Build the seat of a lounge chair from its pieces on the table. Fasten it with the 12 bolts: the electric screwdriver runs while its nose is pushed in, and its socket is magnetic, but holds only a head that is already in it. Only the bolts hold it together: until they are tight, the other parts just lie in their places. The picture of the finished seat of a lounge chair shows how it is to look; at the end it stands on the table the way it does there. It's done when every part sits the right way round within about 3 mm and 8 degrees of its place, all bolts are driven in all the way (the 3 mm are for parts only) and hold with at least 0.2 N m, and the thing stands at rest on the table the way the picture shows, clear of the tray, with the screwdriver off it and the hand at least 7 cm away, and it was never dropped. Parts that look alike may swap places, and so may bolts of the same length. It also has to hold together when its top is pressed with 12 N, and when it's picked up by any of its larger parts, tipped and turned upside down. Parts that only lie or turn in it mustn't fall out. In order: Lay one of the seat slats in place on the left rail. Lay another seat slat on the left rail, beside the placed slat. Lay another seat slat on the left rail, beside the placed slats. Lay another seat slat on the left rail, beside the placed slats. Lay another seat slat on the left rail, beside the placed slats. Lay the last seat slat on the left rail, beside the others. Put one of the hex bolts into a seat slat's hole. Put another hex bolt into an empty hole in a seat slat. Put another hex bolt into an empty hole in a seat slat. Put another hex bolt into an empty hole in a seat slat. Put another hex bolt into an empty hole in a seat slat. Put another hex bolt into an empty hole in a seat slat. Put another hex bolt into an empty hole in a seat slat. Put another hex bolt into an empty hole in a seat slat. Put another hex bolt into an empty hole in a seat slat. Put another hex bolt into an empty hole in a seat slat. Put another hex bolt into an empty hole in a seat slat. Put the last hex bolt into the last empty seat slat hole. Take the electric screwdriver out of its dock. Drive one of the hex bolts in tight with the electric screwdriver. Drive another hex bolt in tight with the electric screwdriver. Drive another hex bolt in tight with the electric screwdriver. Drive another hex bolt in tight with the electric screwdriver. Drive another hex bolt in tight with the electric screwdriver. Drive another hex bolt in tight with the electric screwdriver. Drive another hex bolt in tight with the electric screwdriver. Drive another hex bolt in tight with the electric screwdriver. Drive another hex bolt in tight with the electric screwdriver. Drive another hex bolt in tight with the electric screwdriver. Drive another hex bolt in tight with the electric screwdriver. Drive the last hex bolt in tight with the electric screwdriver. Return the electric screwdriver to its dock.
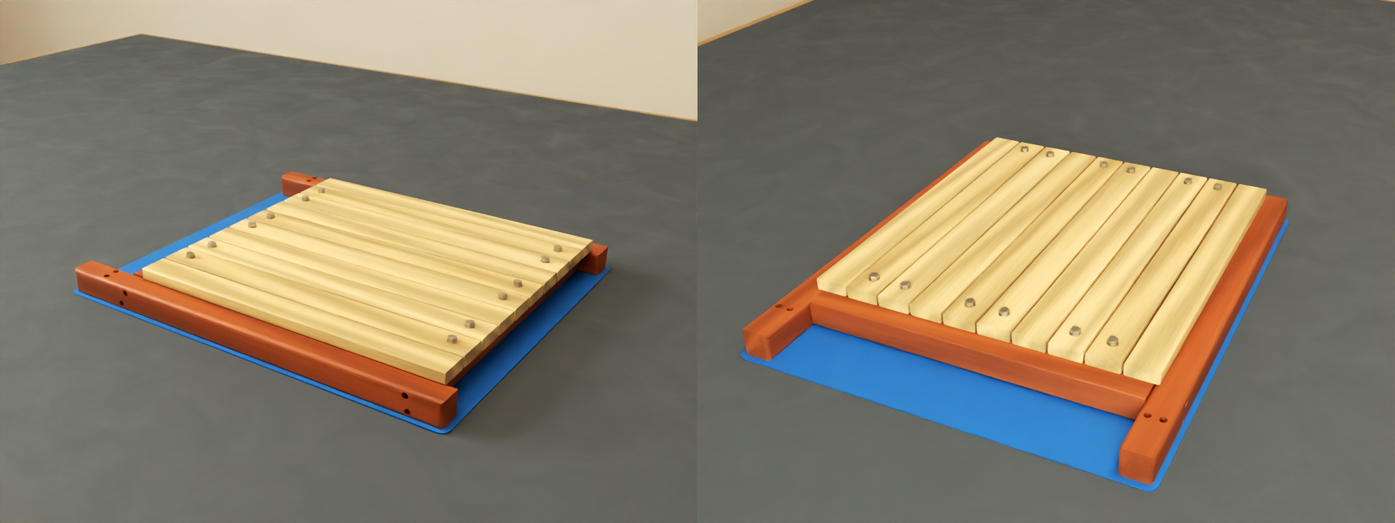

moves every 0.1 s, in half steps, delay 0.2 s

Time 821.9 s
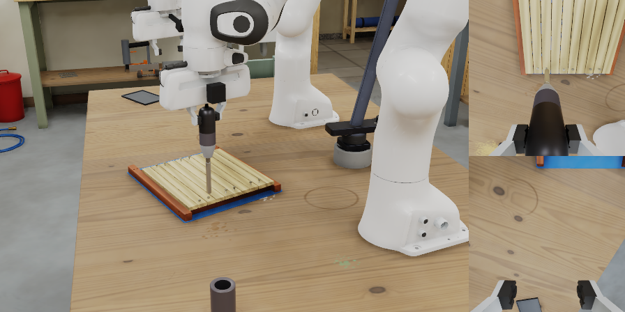C523 R455592657508599488416500445060e559491673 L487600536499600500584501554036e586489511

L535498523
L520502513
L509502508
hold
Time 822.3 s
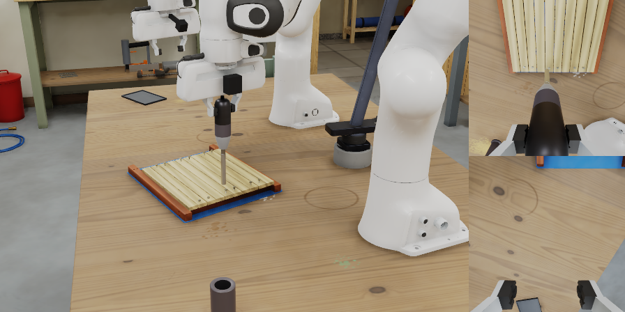C523 R455592657508599488416500445060e559491673 L496598541499600500584501554036e595490511

hold
hold
hold
hold
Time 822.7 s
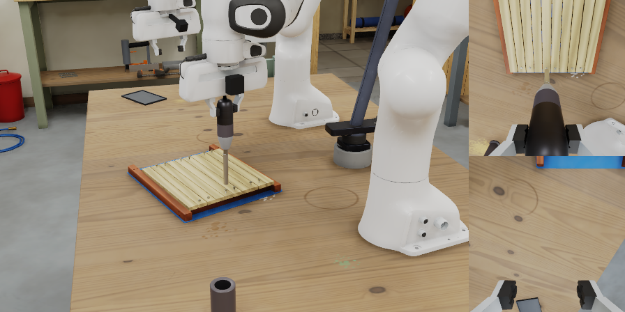C523 R455592657508599488416500445060e559491673 L496599542499600500584501554036e596490511

hold
hold
hold
hold
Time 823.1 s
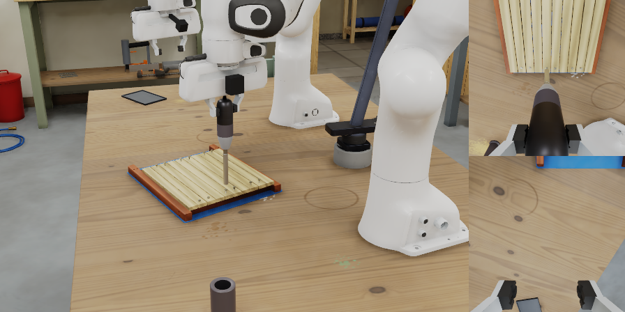C523 R455592657508599488416500445060e559491673 L496599542499600500584501554036e596490511

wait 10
L500500500
L499504497
L499508497
L498506499
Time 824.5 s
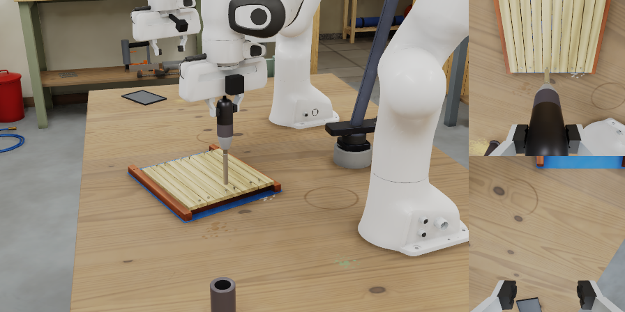C523 R455592657508599488416500445060e559491673 L496599542499600500584501554036e595490511

L500504500
L500504500
L500504500
hold
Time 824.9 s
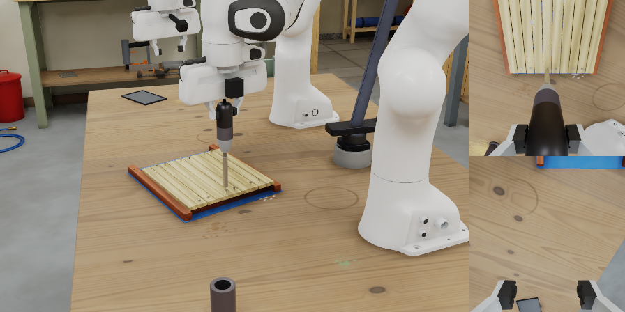C523 R455592657508599488416500445060e559491673 L496600541499600500584501554036e594490511

hold
hold
L501500503
hold
hold
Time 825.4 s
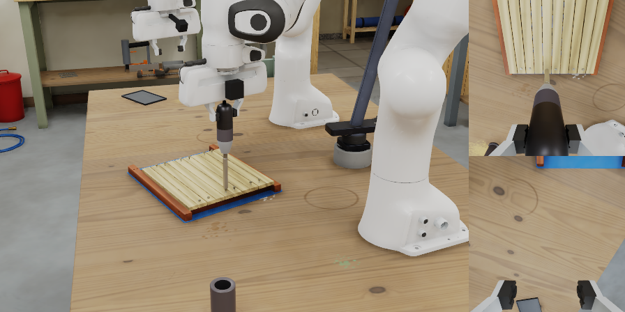C523 R455592657508599488416500445060e559491673 L496601541499600500584501554036e594489511

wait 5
L500502500
L500504500
hold
hold
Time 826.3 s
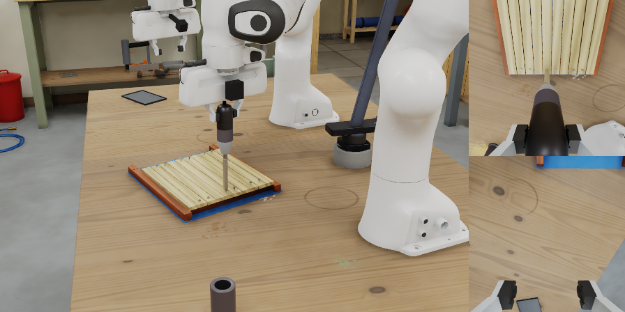C523 R455592657508599488416500445060e559491673 L496602542499600500584501554036e593489511

hold
hold
Le495500492
L500502500
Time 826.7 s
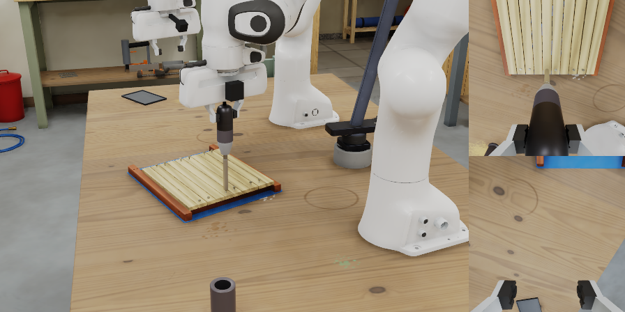C523 R455592657508599488416500445060e559491673 L496602542499600500584501554036e593489511

L500506500
hold
hold
L500506500
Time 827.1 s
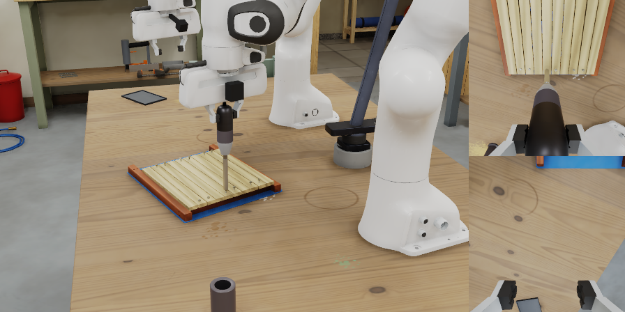C523 R455592657508599488416500445060e559491673 L496602542499600500584501554036e592489510

hold
hold
hold
L502504501
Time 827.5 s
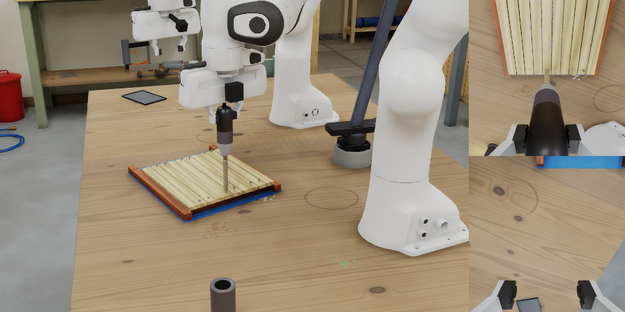C523 R455592657508599488416500445060e559491673 L496603542499600500584501554036e592489510

L502506501
L500508500
hold
hold
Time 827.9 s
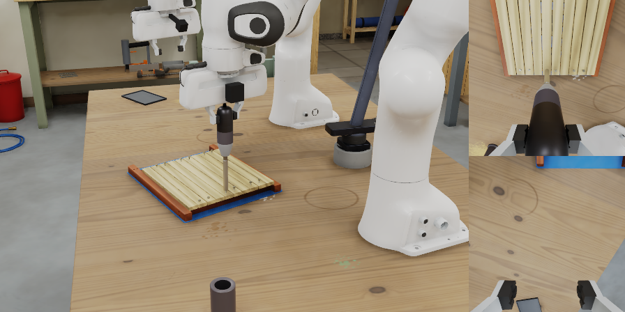C523 R455592657508599488416500445060e559491673 L496603542499600500584501554036e592489510

hold
L501506498
hold
hold
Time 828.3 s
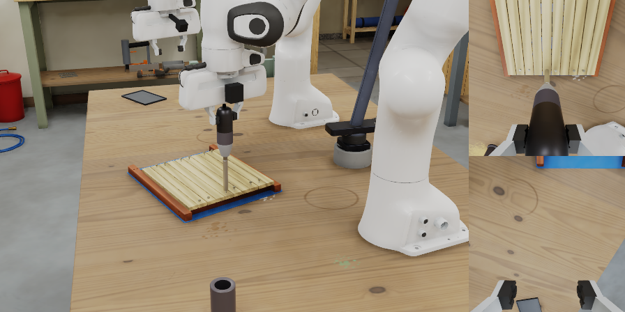C523 R455592657508599488416500445060e559491673 L496603542499600500584501554036e591489510

L502506501
hold
hold
hold
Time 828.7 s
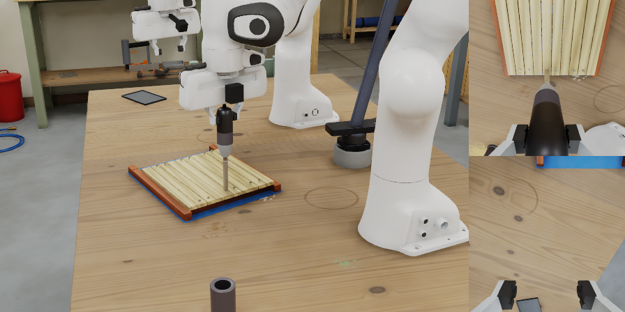C523 R455592657508599488416500445060e559491673 L496603542499600500584501554036e591489510

L501506498
hold
hold
hold
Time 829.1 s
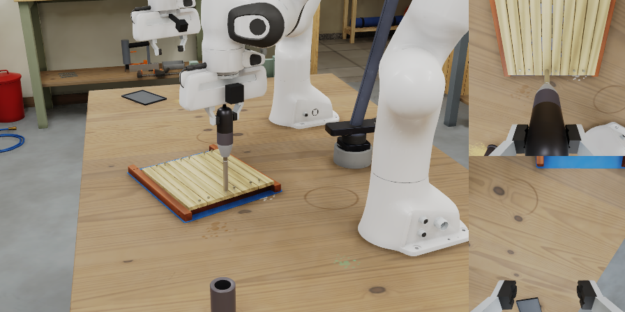C523 R455592657508599488416500445060e559491673 L496603542499600500584501554036e591489510

L500506500
hold
hold
hold
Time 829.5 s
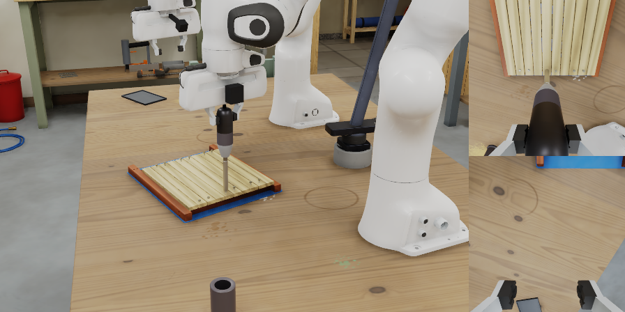C523 R455592657508599488416500445060e559491673 L496604542499600500584501554036e591489510

L503508499
hold
hold
L500506500
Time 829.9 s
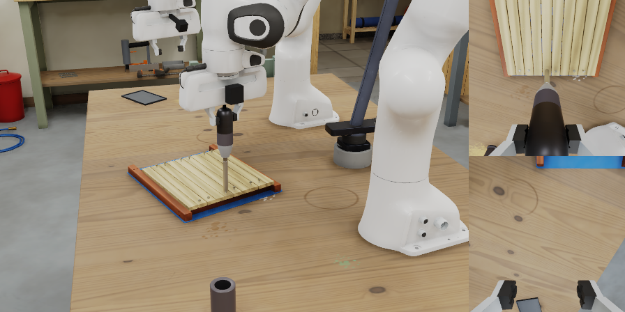C523 R455592657508599488416500445060e559491673 L496604542499600500584501554036e591489510

L500508500
hold
hold
hold
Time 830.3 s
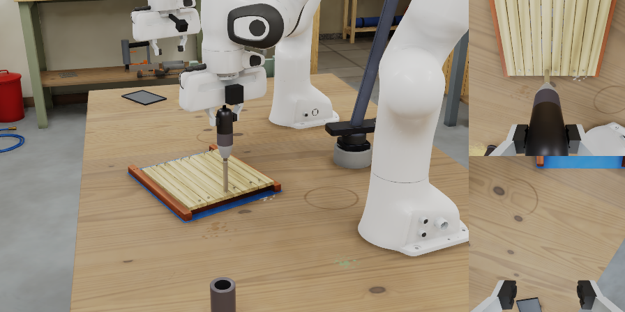C523 R455592657508599488416500445060e559491673 L496604542499600500584501554036e591489511

hold
hold
hold
L501508498
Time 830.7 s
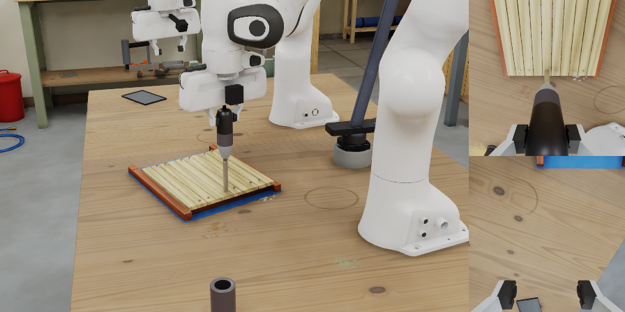C523 R455592657508599488416500445060e559491673 L496604542499600500584501554036e591489511

hold
L501508498
L502508501
L502510501
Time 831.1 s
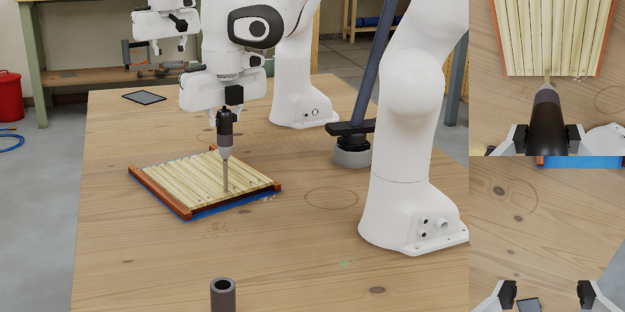C523 R455592657508599488416500445060e559491673 L496604542499600500584501554036e590489511

hold
L501508498
hold
hold
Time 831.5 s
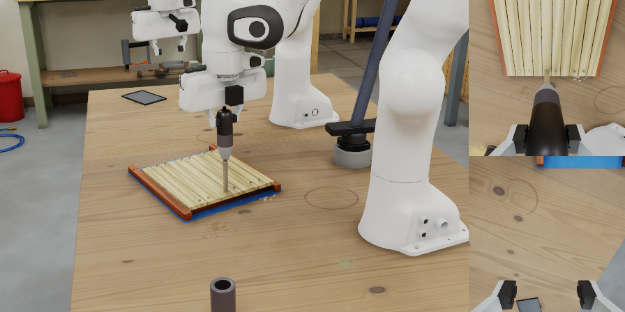C523 R455592657508599488416500445060e559491673 L496605542499600500584501554036e590489511

hold
hold
hold
L503510499
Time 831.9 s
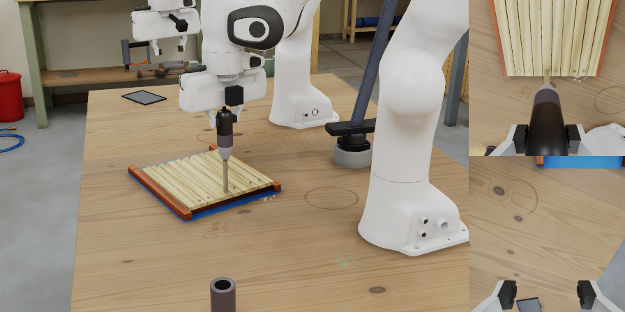C523 R455592657508599488416500445060e559491673 L496605542499600500584501554036e590489511

hold
hold
hold
hold
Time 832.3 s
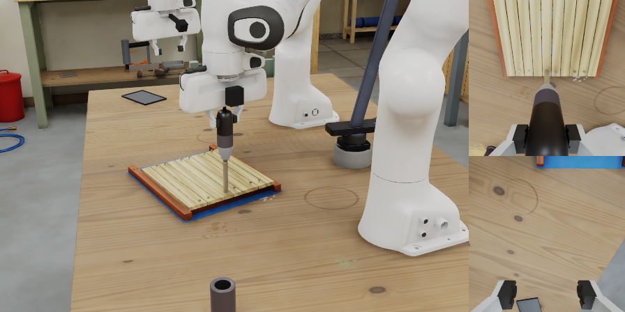C523 R455592657508599488416500445060e559491673 L496605542499600500584501554036e590489511

hold
hold
L500508500
hold
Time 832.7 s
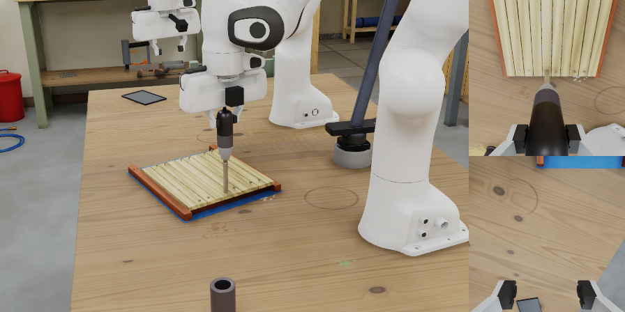C523 R455592657508599488416500445060e559491673 L496605542499600500584501554036e590489511

hold
L503508499
hold
hold
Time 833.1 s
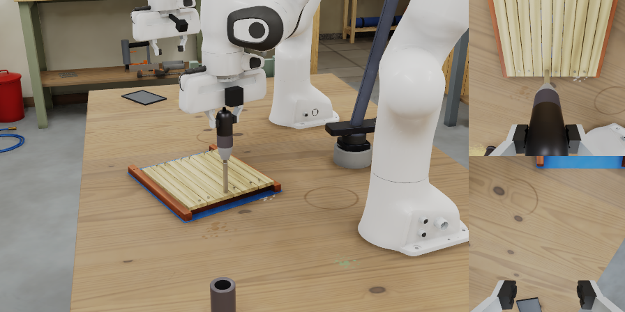C523 R455592657508599488416500445060e559491673 L496605542499600500584501555036e590489511

hold
hold
hold
hold
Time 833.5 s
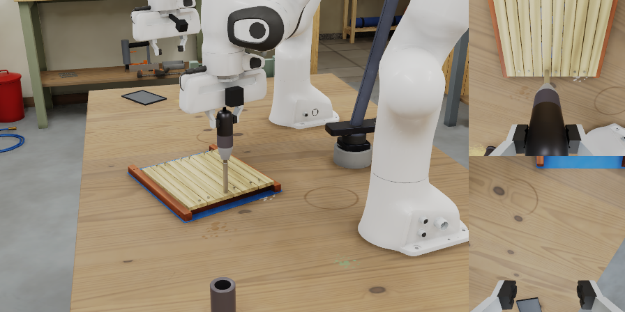C523 R455592657508599488416500445060e559491673 L496605542499600500584501555036e590489511

hold
hold
hold
hold
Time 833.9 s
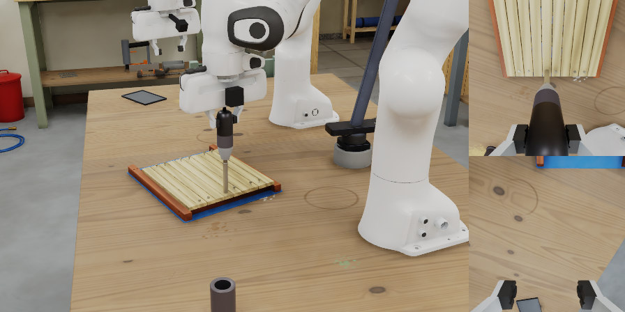C523 R455592657508599488416500445060e559491673 L496605542499600500584501555036e590489511

hold
hold
hold
hold
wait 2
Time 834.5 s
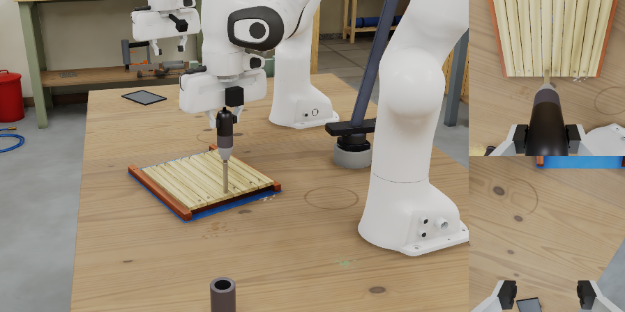C523 R455592657508599488416500445060e559491673 L496605542499600500584501554036e590489511

hold
hold
hold
hold
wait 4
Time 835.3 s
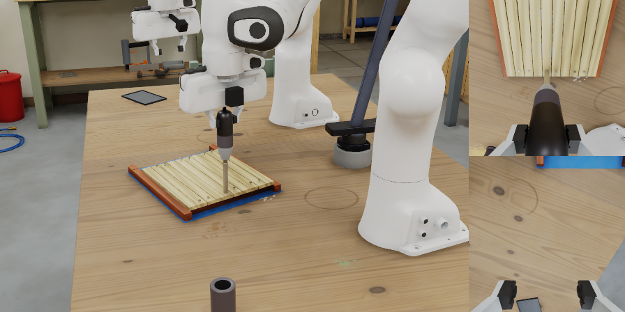C523 R455592657508599488416500445060e559491673 L496605542499600500584501554036e590489511

hold
hold
hold
hold
hold
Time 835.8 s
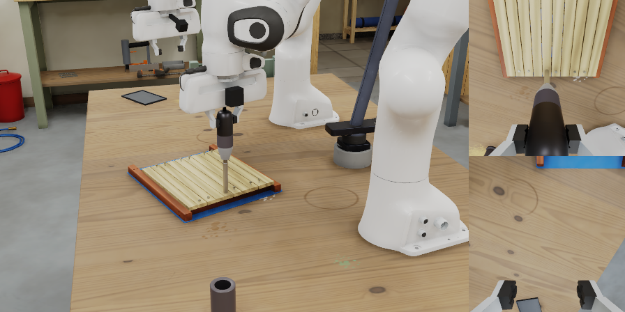C523 R455592657508599488416500445060e559491673 L496605542499600500584501554036e590489511

hold
hold
hold
hold
hold
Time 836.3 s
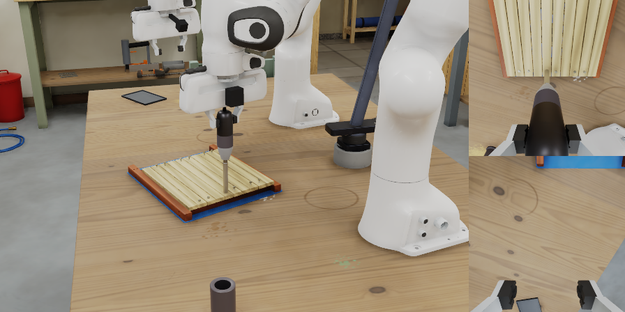C523 R455592657508599488416500445060e559491673 L496605542499600500584501554036e590489511

hold
hold
L501506498
L501498498
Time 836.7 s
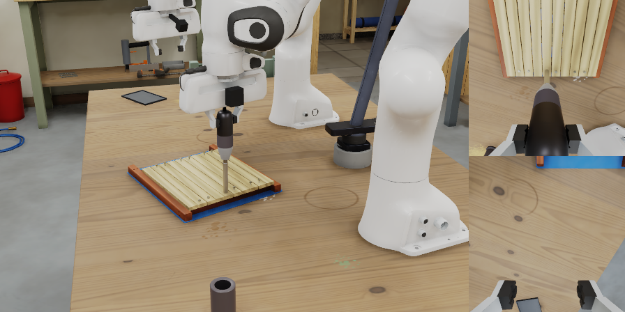C523 R455592657508599488416500445060e559491673 L496605542499600500584501554036e590489511

L502488501
L505472503
L509458508
L519462515
